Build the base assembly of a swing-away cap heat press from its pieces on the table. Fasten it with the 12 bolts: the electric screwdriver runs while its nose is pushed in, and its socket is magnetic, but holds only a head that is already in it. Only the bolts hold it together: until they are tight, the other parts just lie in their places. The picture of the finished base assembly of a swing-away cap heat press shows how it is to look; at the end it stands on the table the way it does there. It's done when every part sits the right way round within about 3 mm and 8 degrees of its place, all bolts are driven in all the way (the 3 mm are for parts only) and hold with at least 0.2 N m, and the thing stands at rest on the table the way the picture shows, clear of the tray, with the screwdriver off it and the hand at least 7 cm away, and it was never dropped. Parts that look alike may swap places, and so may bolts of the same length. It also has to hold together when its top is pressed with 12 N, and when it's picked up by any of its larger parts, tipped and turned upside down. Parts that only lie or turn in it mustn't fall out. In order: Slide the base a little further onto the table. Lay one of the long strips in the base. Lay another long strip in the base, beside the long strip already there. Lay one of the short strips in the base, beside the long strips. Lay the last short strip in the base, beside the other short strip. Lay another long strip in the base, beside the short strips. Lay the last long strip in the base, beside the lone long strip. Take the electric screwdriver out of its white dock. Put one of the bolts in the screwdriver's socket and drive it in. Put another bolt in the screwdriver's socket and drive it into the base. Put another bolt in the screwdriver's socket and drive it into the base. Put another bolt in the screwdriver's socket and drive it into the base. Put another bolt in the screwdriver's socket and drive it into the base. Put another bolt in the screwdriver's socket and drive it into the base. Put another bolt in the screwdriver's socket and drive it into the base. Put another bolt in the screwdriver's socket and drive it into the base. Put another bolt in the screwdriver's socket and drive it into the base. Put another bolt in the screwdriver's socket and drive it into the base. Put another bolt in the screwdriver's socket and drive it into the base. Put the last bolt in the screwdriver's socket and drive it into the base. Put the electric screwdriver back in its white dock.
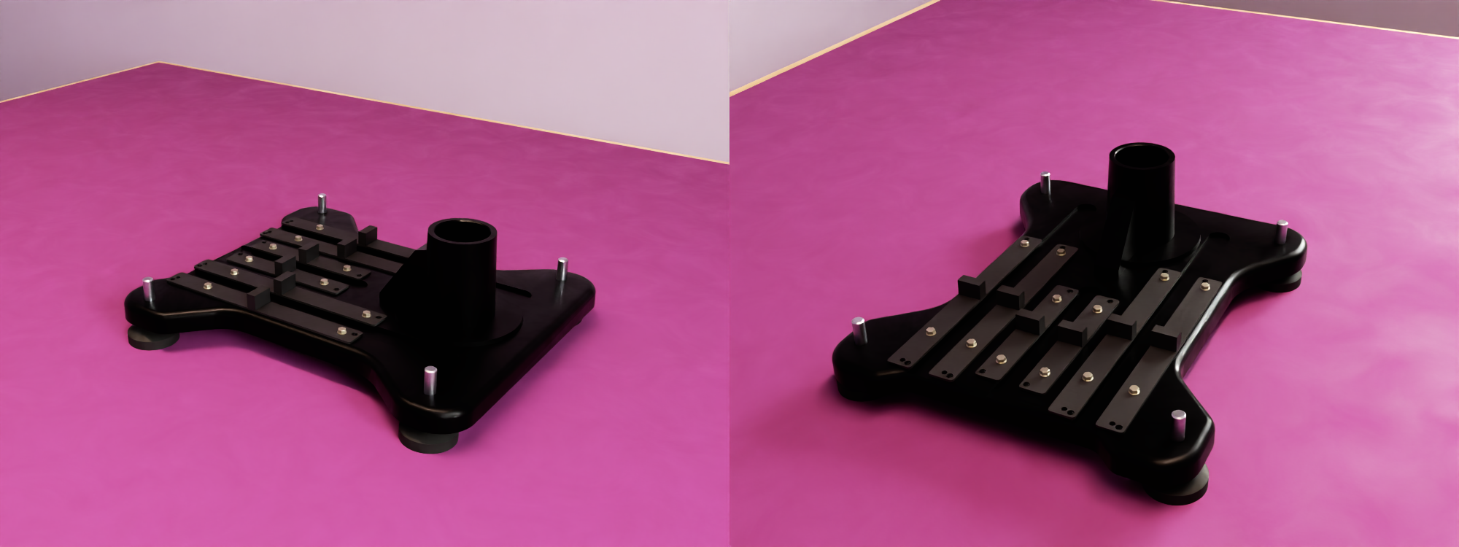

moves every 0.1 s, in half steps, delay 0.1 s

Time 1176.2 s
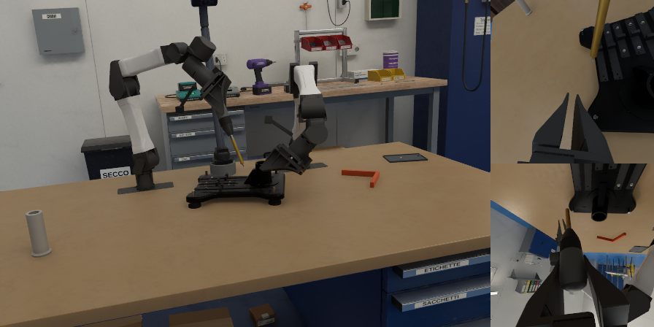C514 R480552604562572468524522595037 L509591578429568484523544587012

R530538507559552534500 L646548488476502467500
R533540502549548530500 L650546495479502467500
R535540499537540523500 L651540500480504466500
R540540497524526513500 L650536510483504466500
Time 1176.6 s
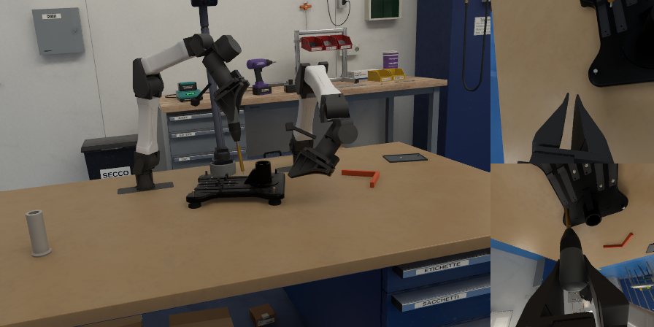C514 R488557602544586476543503590037 L531597575439575474526550582012

R540536497511514506500 L648534519486506466503
R530526499 L645532528489506466500
R521516499501502499500 L644530532492508466496
L643528539493508467500
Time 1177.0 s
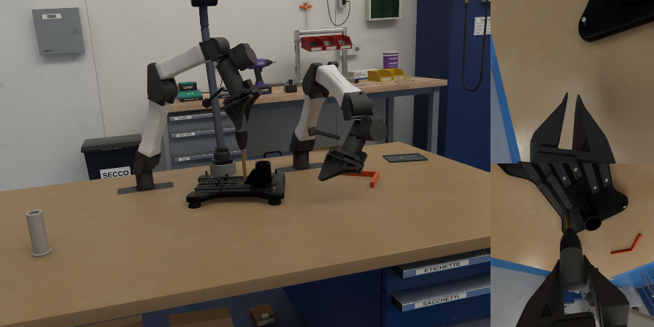C514 R492563602537591480549499587037 L553601576451581467532552579015

L640530548496508467500
L637530559499508467500
L635532566500510469500
L634530567503510469500
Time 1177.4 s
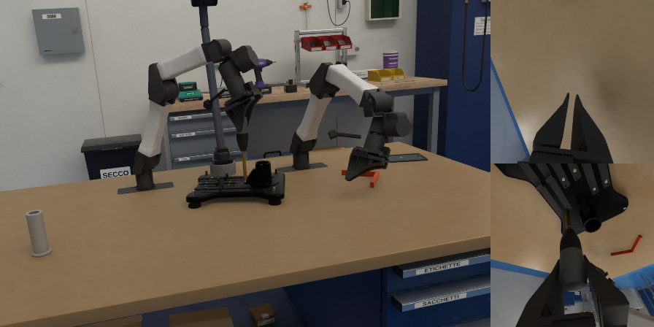C514 R493564602536591480549499587037 L576604582465586464540549577011

L631528567503510469500
L628526573504512470500
L625524579506512472500
L621524589509512475500
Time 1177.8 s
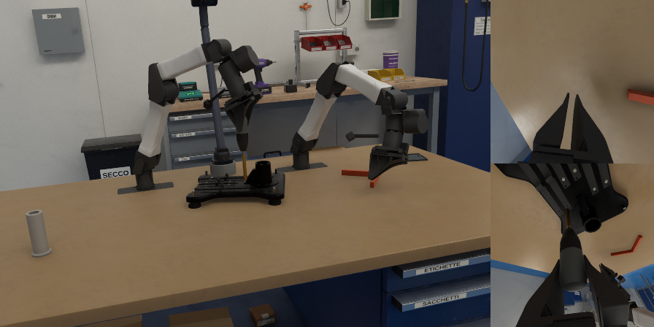C514 R493564602536591480549499587037 L596607591476590465547543577011

L614524598512512475500
L607520608513512476500
L602518615513514476500
L600520621514514477500
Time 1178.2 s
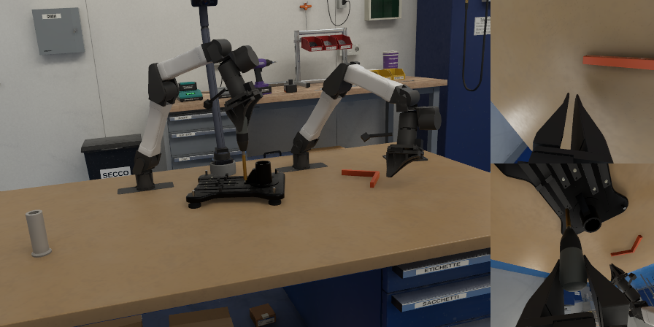C514 R493564602536591480549499587037 L611609603484593468552535578011

L598522625516514479500
L594520627516516482500
L588518627517516483500
L581514628519516485500
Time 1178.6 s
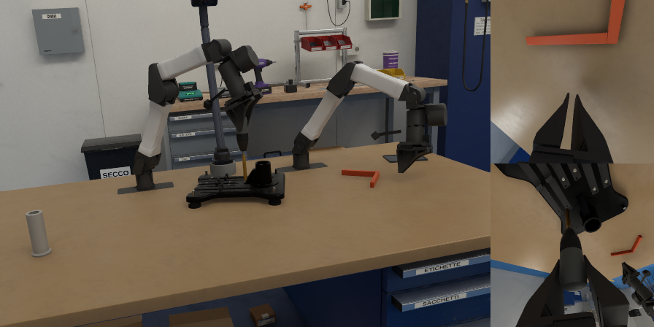C514 R493564602536591480549499587037 L626612620493596473557526578011

L571512632520516486500
L565512638520516489500
L560510640521516490500
L556508642521516493500
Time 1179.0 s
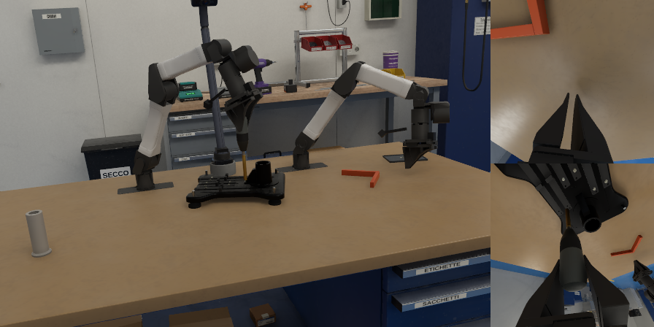C514 R493564602536591480549499587037 L637613639499598481560516578011

L550506645521516493500
L543502643523516495500
L536498642523518497500
L527498642521516499500
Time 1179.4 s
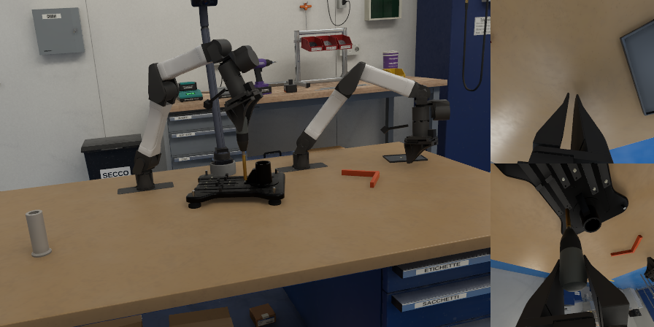C514 R493564602536591480549499587037 L645614659502599489563507577011

L520500637520516500500
L513502630518512502500
L512504615516510502500
L512508595513506502500
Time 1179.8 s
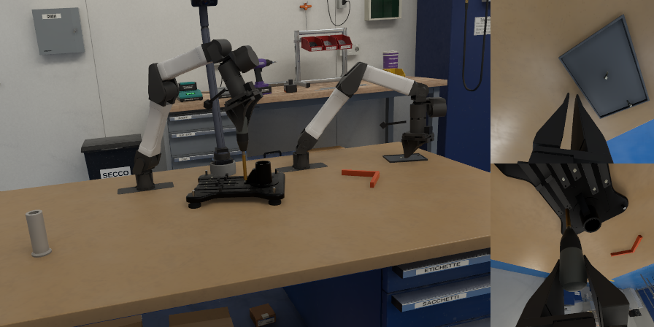C514 R493564602536591480549499587037 L649614681503600498566500575011

L511510571508504500500
L505512545504500501500
L501512524
hold
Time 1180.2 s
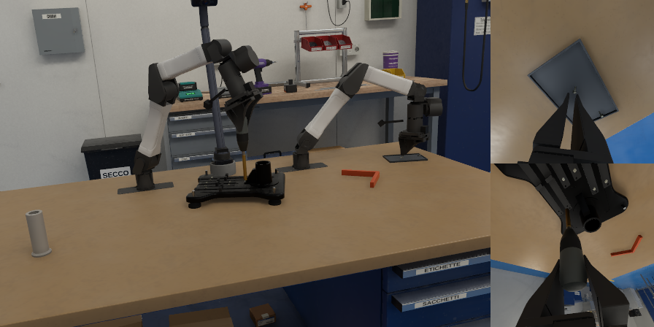C514 R493564602536591480549499587037 L650615690502600501566498575011

hold
hold
hold
hold
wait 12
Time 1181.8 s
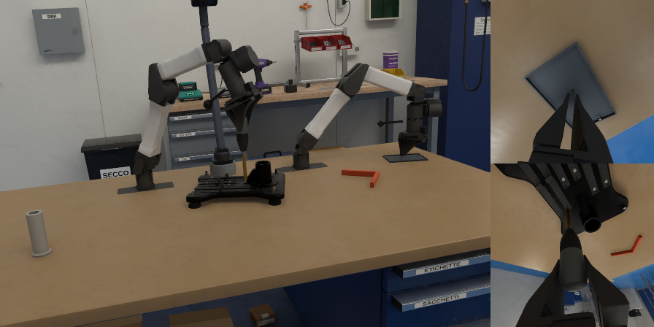C514 R493564602536591480549499587037 L650615690502600501566498576011

hold
hold
hold
hold
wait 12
